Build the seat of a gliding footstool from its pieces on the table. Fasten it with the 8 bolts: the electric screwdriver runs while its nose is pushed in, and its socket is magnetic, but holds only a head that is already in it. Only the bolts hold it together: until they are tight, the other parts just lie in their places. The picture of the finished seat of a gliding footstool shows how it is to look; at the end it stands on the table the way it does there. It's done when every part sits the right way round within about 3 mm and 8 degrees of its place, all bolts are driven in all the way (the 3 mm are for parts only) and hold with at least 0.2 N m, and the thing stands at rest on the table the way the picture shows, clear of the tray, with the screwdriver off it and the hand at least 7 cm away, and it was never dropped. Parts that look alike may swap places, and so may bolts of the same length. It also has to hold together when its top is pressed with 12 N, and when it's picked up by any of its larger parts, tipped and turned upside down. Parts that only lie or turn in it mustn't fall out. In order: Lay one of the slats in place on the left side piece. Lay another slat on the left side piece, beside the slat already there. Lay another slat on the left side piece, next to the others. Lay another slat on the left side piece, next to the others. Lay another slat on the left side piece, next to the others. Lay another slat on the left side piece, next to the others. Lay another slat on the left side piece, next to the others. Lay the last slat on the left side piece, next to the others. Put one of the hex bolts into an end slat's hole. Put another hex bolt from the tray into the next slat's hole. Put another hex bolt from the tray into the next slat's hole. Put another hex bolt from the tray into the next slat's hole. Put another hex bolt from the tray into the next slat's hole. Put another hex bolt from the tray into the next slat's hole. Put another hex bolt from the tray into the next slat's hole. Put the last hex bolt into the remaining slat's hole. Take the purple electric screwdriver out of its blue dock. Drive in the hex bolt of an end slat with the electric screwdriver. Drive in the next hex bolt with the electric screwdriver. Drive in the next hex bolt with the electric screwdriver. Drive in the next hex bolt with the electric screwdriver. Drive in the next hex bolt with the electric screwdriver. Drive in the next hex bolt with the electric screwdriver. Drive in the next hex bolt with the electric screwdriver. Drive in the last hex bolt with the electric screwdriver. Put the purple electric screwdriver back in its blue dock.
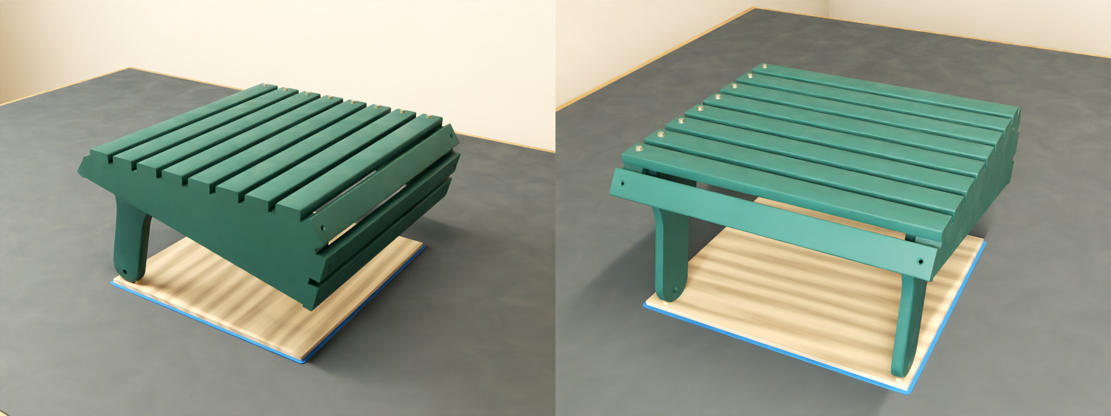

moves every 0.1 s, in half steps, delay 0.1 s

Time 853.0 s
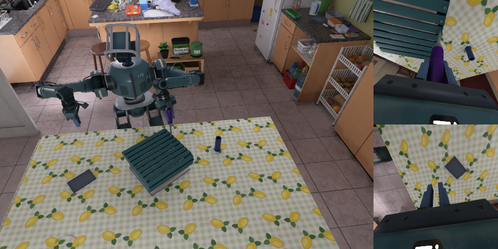C544 R349731499498600499515499401014e292704543 L476737514523593470580499560031e517710577

hold
hold
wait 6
Le500532492
hold
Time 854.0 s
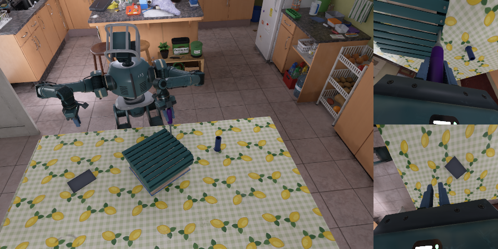C544 R349731499498600499515499401014e292704543 L476737514523593470581499559031e517710577

L500512500
L500500502e503488505
L499486504e502470509
L494478509e500464510
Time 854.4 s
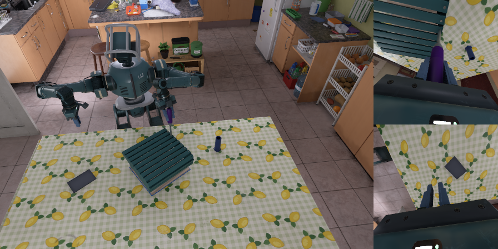C544 R349731499498600499515499401014e292704543 L477736514523593470581499559031e517712576

L486472517e495460511
L480480524e497462514
L480494524e500470516
L488500516
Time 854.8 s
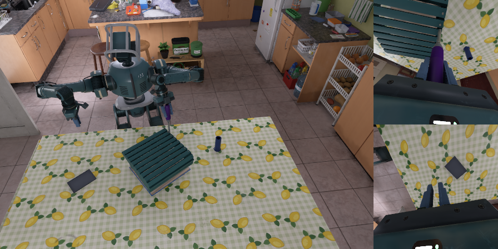C544 R349731499498600499515499401014e292704543 L473732518522593471581499559031e516704579

hold
L500498500
hold
hold
hold
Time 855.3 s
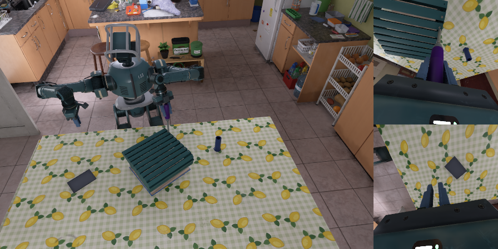C544 R349731499498600499515499401014e292704543 L473733519522593471581499559031e516702580

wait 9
L497500503e501490504
L492502506
L490502508e499486506
L490504506
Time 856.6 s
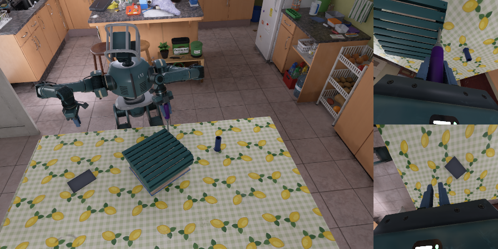C544 R349731499498600499515499401014e292704543 L472733519522593471581499559031e516701580

L495502503e499492506
L498506500
L500506500
L500498500
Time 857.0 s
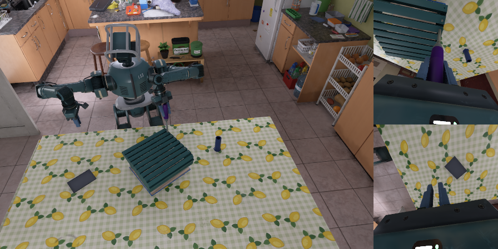C544 R349731499498600499515499401014e292704543 L471734520522593471581499559031e516699581

hold
hold
hold
hold
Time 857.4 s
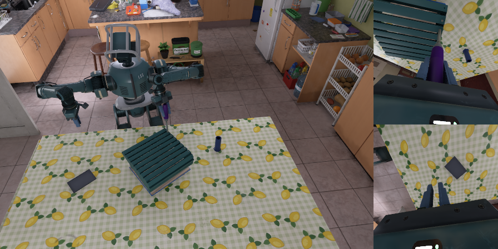C544 R349731499498600499515499401014e292704543 L471734520522593471581499559031e516699581

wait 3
L500500500
L503504497
L504508493500502500500
L503510495
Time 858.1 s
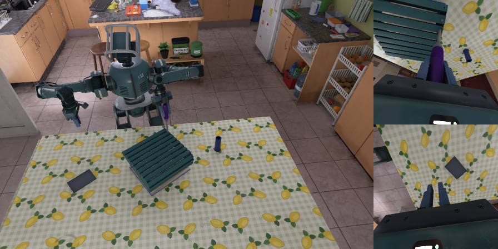C544 R349731499498600499515499401014e292704543 L471734520522593471581499559031e516699581

L502508499
hold
L501508502
L501508502
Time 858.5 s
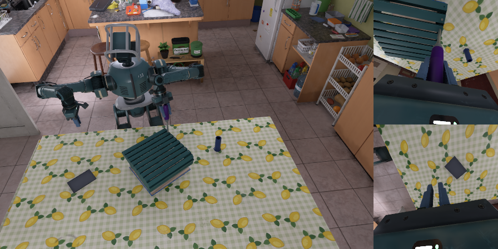C544 R349731499498600499515499401014e292704543 L471734519522593471581499558031e516700581

L501508502
L500508502
L500508502
L498508501
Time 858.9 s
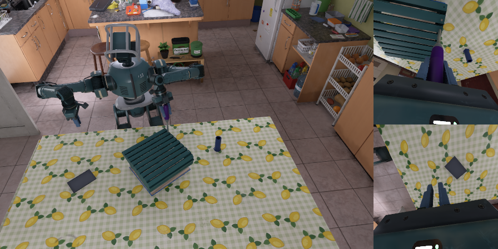C544 R349731499498600499515499401014e292704543 L472735520522593470581500558031e517700582

L498508501
L496508501
L496508499
L496510499
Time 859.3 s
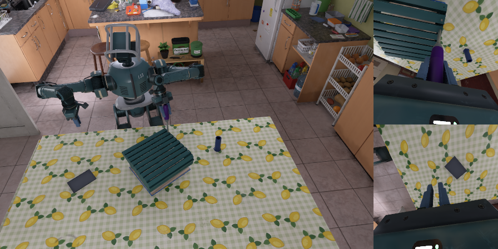C544 R349731499498600499515499401014e292704543 L471735520523593470581499558031e517700581

L497508497
L497508497
L497510495
hold
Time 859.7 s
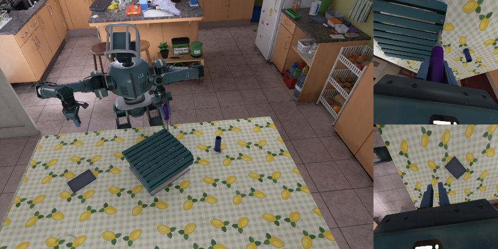C544 R349731499498600499515499401014e292704543 L471735520523593470581498558031e516700581

L499508496
L501508496
hold
L500508498
